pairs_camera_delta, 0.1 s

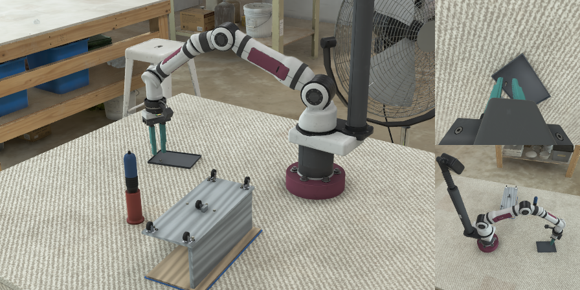R -187 15 2060, 3 91 41, 88 -22 41, 20. Camera 887, -3 -91 -41

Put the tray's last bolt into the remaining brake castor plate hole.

position x=+0 y=+1 z=+0 rotation rx=+0.1 ry=+0.0 rz=+0.0
